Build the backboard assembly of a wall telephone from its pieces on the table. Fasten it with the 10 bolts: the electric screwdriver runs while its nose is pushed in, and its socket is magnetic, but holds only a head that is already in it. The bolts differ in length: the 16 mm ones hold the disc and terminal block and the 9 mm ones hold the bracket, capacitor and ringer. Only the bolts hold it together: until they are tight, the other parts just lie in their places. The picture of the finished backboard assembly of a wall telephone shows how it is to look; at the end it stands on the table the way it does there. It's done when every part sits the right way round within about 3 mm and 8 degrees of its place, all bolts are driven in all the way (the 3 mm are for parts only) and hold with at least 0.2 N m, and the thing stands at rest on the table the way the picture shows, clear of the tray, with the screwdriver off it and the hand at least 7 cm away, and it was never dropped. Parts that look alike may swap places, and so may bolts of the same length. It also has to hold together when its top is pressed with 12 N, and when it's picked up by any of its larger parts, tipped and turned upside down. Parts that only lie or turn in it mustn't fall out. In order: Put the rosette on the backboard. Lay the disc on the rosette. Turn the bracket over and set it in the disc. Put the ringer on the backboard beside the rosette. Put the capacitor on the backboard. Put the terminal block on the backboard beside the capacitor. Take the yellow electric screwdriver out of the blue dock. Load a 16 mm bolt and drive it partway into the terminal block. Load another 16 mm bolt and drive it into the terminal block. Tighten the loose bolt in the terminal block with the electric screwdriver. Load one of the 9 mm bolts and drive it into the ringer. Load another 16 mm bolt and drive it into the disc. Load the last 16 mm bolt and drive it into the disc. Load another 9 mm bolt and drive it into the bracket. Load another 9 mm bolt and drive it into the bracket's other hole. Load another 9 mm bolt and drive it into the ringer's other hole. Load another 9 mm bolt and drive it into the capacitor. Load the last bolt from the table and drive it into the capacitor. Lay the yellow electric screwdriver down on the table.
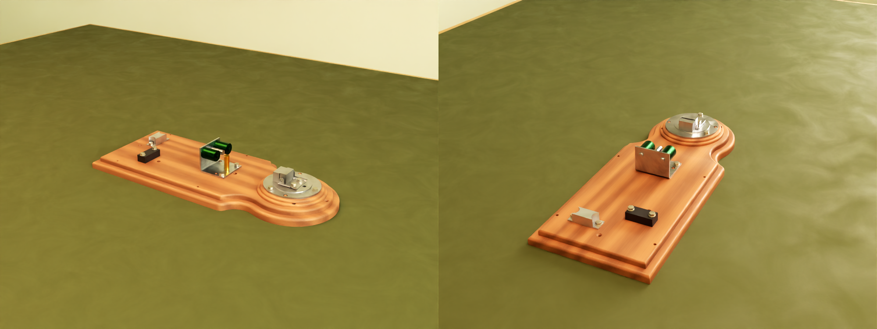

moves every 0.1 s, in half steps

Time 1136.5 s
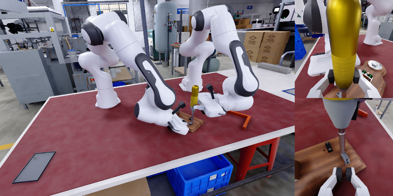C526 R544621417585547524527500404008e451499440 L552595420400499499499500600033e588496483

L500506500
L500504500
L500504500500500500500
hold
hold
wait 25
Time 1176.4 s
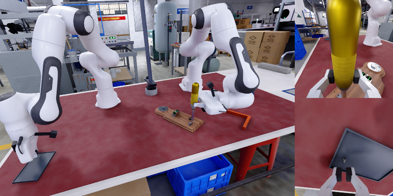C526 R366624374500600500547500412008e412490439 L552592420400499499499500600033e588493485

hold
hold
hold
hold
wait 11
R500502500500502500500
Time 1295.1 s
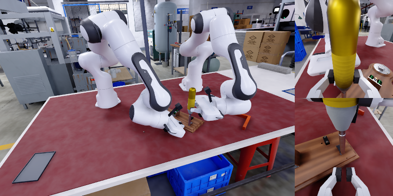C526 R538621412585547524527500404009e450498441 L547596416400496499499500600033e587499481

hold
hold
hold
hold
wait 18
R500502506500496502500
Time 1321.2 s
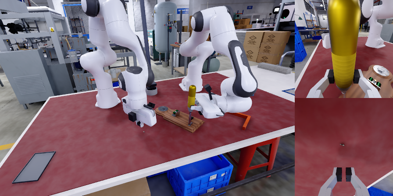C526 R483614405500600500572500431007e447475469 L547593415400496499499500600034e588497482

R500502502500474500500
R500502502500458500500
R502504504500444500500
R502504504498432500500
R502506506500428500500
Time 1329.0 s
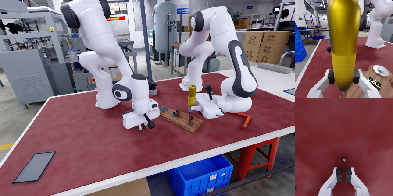C526 R486624413500600500415500448007e430482448 L547593415400496499499500600034e588497482

R500506500
R500510500
R498512498500498500500
R498512498
R500510498
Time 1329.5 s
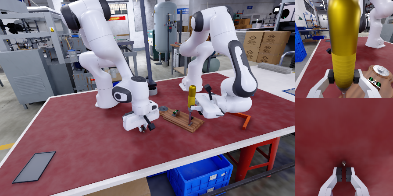C526 R486627413500600500415500447007e431484446 L547593415400496499499500600034e588497482

R500508500
R498506500
R498504500
R500504500
hold
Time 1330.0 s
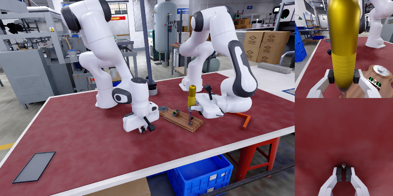C526 R485629413500600500415500447007e432485445 L547593415400496499499500600034e588497482

R500502500
hold
hold
R502500500
R502500500500500500493
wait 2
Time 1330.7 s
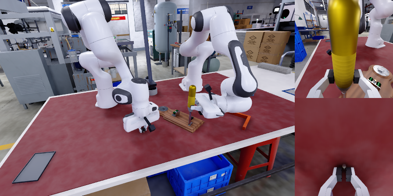C526 R486629413500600500415500447004e432485445 L547593415400496499499500600034e588497482

hold
hold
hold
hold
hold
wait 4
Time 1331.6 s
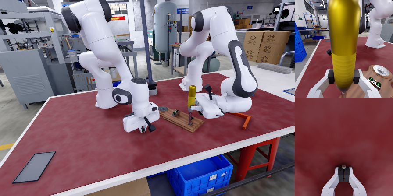C526 R486629413500600500415500447001e432485445 L547593415400496499499500600034e588497482

R500496500500500500509
R500492502
R500486500
R500480500
R498478500500500500509
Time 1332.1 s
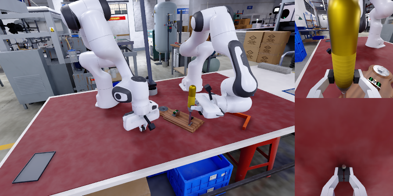C526 R486627413500600500415500447002e431483447 L547593415400496499499500600034e588497482

R500482500
R500488500500500500509
hold
hold
R498502498500500500509
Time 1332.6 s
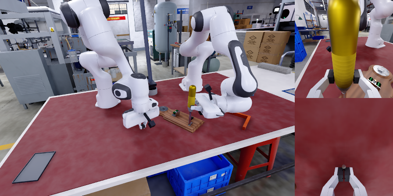C526 R486623413500600500415500447003e430482449 L547593415400496499499500600034e588497482

hold
R500500500
hold
R500500500500500500509
R500500500
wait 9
R500500500500502500500
R500498500502508498500
R500494500504516496500
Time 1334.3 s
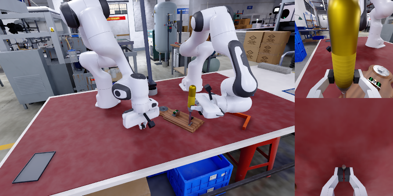C526 R486623413500600500414501449003e429482449 L547593415400496499499500600034e588497482

R500488500505532490500
R502484500507546486500
R500482500509560483500
R502482500513566483500
R502482500515566483500
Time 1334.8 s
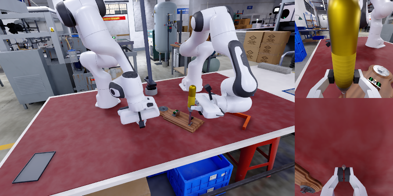C526 R486619413514599505401514493003e424480451 L547593415400496499499500600034e588497482

R500482500519564483500
R500482500521564483500
R500482500525566485500
R502482500527566484500
R500482500529566486500
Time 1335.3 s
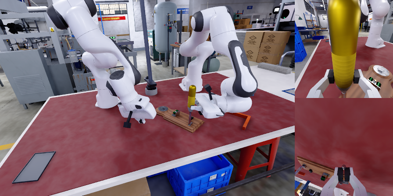C526 R486614413533594510419523554003e413480450 L547593415400496499499500600034e588497482

R500484502533564486500
R500484500535562486500e450514493
R502486500537562486500
R502486502541560488500
R502486502543558489500
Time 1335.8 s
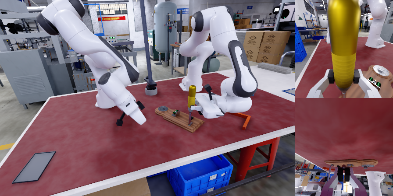C526 R486610414551585515467503594003e400484448 L547593415400496499499500600034e588497482

R502486500545556489500
R500486502547556489500
R498488502547554489500
R500490502550550491500
R502492500550546493500e476514497 L498498500
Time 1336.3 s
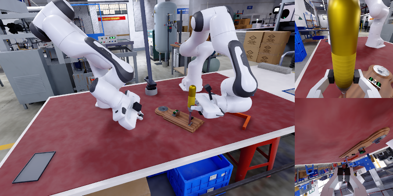C526 R486607414566573519512466593003e388489448 L547593415400496499499500600034e588497482

R502492500552544493500 L498492500
R500494500556544493500 L494482500
R500494500558544493500 L480470499
R500494500560542495500 L462460500
R500496500562538494500 L440458499e473474526
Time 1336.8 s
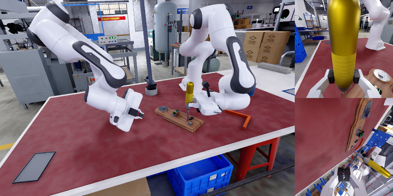C526 R487605414579556522542422546003e383493447 L542587415400496499499500600034e586493485

R500496498564536494500 L426462498
R500498500566534496500 L410466501
R500498500566532496500 L408468499
R500500500566528496500 L404470502
R500500500568526496500 L406470503
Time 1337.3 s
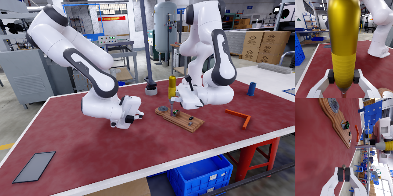C526 R487604414589538525544413479003e381496445 L520579415400496499499500600034e579488491

R500500500570522496500 L406468503
R500500500570520496500 L406468501
R498502500568518498500 L408472501
R498502502566514498500 L410476501e467500512
R498504500568512498500 L424482500
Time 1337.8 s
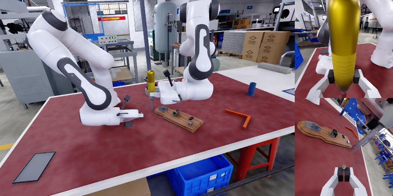C526 R487605414594521527534440427003e381500442 L498572416400496499499500600034e571486495

R500504498570510496500 L442490497
R500504500566506496500 L463498492
R500504500558504499500 L474502494
R500502502544502499500 L486504495
R500500500528502498500 L492502496
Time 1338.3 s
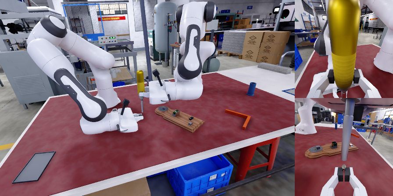C526 R487606414596503527528495404003e380506438 L485571415400496499499500600034e568488494

R500500500
R500500502504500498500 L500498498
hold
hold
hold
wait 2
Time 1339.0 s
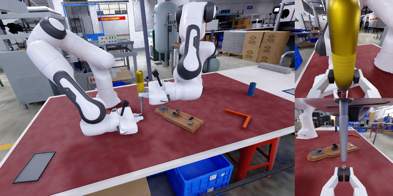C526 R487606414596500527527500404003e380508437 L485571414400496499499500600034e567489494

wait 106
L500502500
L500506500
L500510500
L500510500
L500510500
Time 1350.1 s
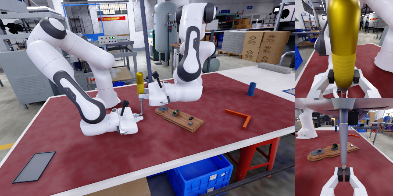C526 R487606414596500527527500404003e380508437 L485573414400496499499500600034e567490493

L500508500
R502500500500500502509 L500506500
hold
R500498500500500500500 L500498498
R500498500 L498496500
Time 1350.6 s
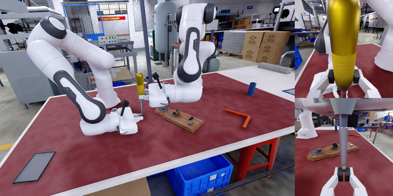C526 R487606414596500527527500404003e380507437 L485574414400496499499500600034e567490493

L496492498
L494492498
L494494498
L494500500
L496504500
